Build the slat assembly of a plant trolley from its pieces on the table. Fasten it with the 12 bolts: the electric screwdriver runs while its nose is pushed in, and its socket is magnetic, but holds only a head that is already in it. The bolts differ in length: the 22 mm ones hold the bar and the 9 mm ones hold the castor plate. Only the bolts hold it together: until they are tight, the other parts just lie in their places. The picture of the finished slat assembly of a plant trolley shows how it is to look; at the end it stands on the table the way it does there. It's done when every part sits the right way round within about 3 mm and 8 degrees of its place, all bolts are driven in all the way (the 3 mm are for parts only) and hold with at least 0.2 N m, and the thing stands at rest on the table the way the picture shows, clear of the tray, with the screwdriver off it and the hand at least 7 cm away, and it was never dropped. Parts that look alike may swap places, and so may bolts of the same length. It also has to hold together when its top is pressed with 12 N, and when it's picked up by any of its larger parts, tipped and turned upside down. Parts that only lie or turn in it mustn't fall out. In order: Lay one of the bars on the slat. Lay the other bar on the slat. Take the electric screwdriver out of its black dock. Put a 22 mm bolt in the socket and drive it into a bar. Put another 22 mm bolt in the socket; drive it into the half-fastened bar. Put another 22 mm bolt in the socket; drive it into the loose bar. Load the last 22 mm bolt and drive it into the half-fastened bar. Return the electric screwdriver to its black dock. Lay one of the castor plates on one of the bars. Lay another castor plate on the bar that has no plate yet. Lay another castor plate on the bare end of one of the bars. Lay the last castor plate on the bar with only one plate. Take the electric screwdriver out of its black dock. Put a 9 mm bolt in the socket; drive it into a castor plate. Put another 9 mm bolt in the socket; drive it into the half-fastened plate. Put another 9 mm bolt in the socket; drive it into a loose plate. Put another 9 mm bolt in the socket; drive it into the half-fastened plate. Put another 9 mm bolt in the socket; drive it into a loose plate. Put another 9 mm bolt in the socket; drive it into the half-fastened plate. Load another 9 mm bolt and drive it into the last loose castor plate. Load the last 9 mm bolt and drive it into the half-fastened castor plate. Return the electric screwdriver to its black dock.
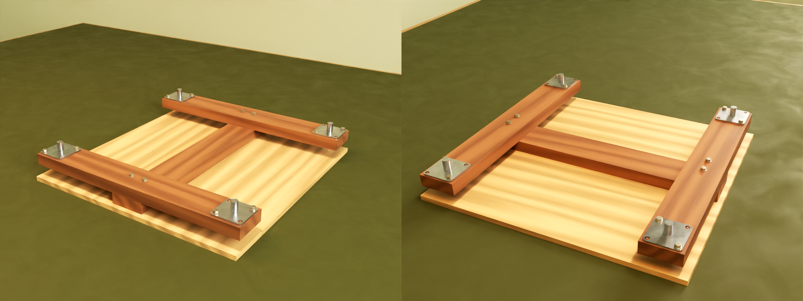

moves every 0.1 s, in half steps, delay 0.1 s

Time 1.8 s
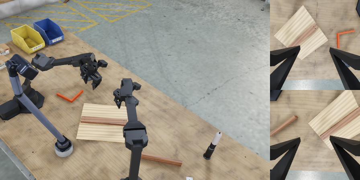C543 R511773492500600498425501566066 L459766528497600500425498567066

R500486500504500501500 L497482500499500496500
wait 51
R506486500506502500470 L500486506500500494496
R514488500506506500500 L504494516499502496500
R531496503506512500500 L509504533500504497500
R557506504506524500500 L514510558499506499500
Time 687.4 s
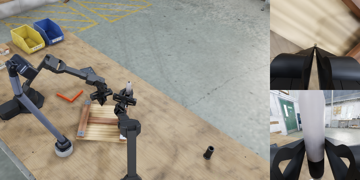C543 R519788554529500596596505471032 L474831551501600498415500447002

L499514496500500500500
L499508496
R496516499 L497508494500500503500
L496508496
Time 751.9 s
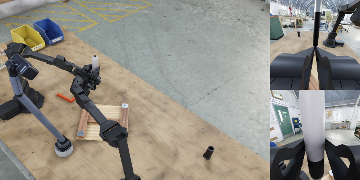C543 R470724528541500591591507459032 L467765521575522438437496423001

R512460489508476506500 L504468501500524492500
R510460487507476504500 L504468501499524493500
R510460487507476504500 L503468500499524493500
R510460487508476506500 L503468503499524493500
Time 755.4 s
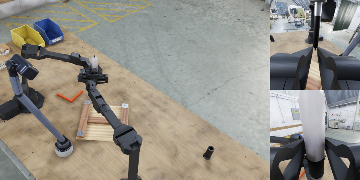C543 R466725528494501600600508506032 L466764521537521410408497461007

R510462490507500502500 L503482503500498494497
R509458489508500503500 L501490504
R509456486 L500496503500498497505
R509452486 L500502503
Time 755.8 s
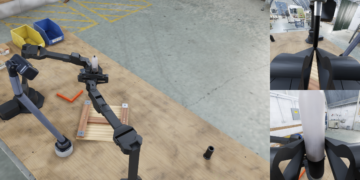C543 R466725528494501600600508506032 L466764521538522410408497461002

L500506503
R510450485510500504500 L501508501499498499500
L501508501
L501506501
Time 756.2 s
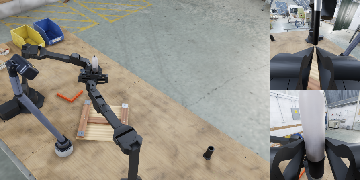C543 R466725528494501600600507506032 L466766521538522410408497461004

hold
L501496501
hold
hold
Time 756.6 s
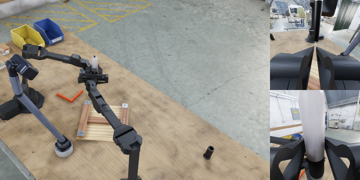C543 R466725528494501600600507506032 L466768521538522410408497460004

hold
hold
hold
hold
L501490501
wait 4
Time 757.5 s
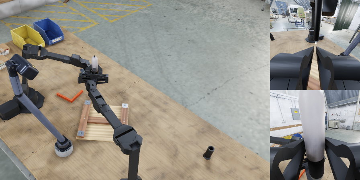C543 R466725528494501600600507506032 L467768521538522410408497460004

hold
hold
hold
hold
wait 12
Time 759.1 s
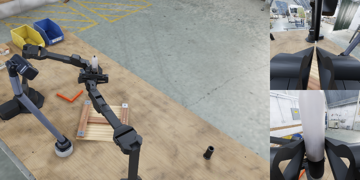C543 R466725528494501600600507506032 L467769521538522410408497460004

hold
hold
hold
hold
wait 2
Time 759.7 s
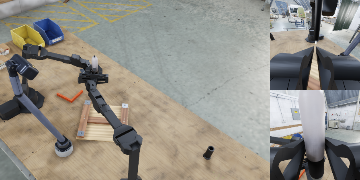C543 R466725528494501600600508506032 L467769521538522410408497460004

hold
hold
hold
hold
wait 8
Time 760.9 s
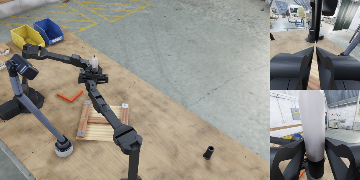C543 R466725528494501600600508506032 L467769521538522410408497460004

L501488501499500496510
R509450486 L499482504500500494500
L494476508502500493500
R509452486 L488472517
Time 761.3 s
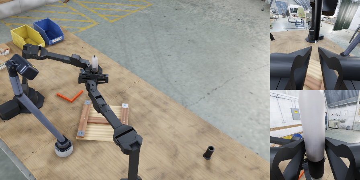C543 R466725528494501600600508506032 L466769521538522410408497461014

R509454486508500503500 L484470527500498492500
L479464542502498490500
L473464556503498489506
L477472572510502482500
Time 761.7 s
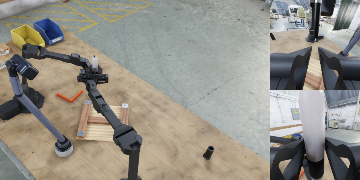C543 R466725528494501600600507506032 L464768526538522410408498460019

L483488586519504473500
L491504592536510457500
L498520596551518440500
R510452485 L505538598564526428500
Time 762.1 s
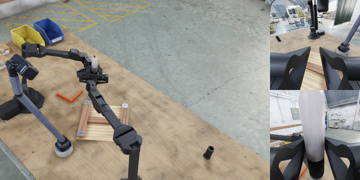C543 R466725528494501600600507506032 L462770540539529413408522467020

R510450479510500504500 L511548598574532421500
R513458476513500504500 L514552601578538419500
R513468471514500503500 L514554604581544419500
R512484461517498503500 L513556609581552422500
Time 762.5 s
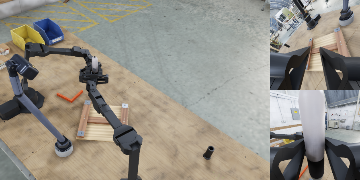C543 R466726528494501600600508506032 L463779553538545419422562498020

R511496451521496502500 L513556612582556427500
R503514439524490499500 L508556618582562429500
R491528428527484496500 L502554620580566434500
R477536419526474495500 L496552629580572439500
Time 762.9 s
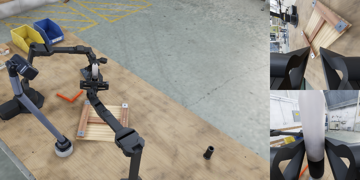C543 R467734523492495600599509508032 L464791570535564432461576552020

R465540414523468495500 L493550634579576443500
R461540413518464496500 L490546640577580451500
R461538413514462497500 L487544643576584455500
R462536412510460499500 L482542643574588462500
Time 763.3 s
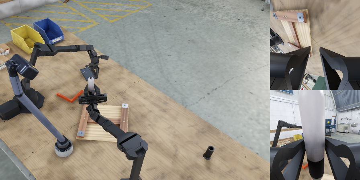C543 R461749512475490596597506525032 L462802590530580448515550585020

R462536409507460502500 L473540642571592467500
R465536409504460501500 L465534645568596473500
R468536415501464501500 L456526651567600480500
R470540429499470501500 L448520653562602487500
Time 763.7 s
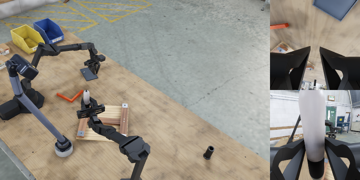C543 R454763498453494588588507547032 L456812614520593469572507569020

R474548444499476501500 L441516652560604493500
R503472506506502503500 L512474489499490496500
hold
hold
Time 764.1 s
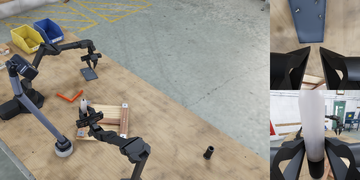C543 R452770494447498585585506553032 L451815626516596478585498553020

hold
hold
R501458504
hold
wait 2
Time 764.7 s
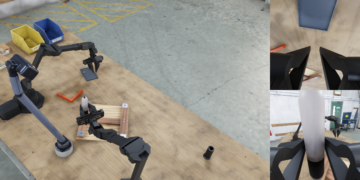C543 R453768496450498587586507550032 L455814618518595473580502560020

hold
hold
hold
hold
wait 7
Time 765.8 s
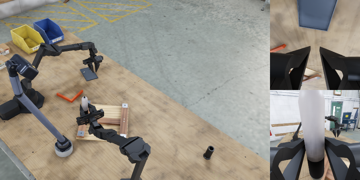C543 R453768496450498587586507550032 L455814618518595473580502560020

L501464504
hold
hold
hold
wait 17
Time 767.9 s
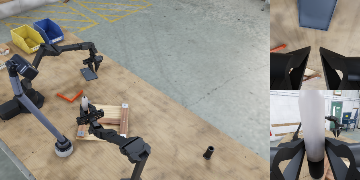C543 R453768496450498587586507550032 L455814618518595473580502560020

hold
hold
hold
hold
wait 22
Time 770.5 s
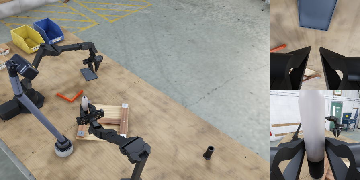C543 R453768496450498587586507550032 L455814618518595473580502560020

hold
hold
hold
hold
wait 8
